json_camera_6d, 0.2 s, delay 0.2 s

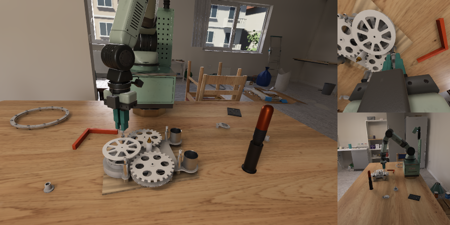R -160 44 585, -6 92 40, -92 -20 33, 13. Camera 1158, 6 -92 -40
{"arm": {"position": [-0.160, 0.044, 0.585], "rotation": [-0.378, 0.346, -0.859, -0.924, -0.201, 0.326], "gripper": 0.013}}

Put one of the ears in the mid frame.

{"arm": {"position": [-0.158, 0.046, 0.587], "rotation": [-0.378, 0.346, -0.858, -0.924, -0.201, 0.326], "gripper": 0.001}}
